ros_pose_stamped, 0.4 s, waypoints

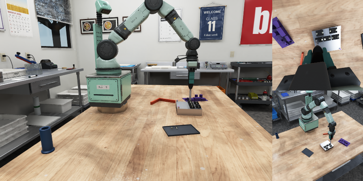R 491 78 179, 0 0 -100, 5 -100 0, 33. Camera 391 -1065 372, -21 95 -22, 98 21 -2
pose: {position: {x: 0.4905, y: 0.0777, z: 0.1790}, orientation: {x: -1.000, y: -0.024, z: -0.002, w: 0.000}}
gripper: {position: 0.0331}

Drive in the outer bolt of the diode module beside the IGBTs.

pose: {position: {x: 0.4900, y: 0.0800, z: 0.1754}, orientation: {x: -1.000, y: -0.025, z: -0.002, w: 0.001}}
gripper: {position: 0.0001}
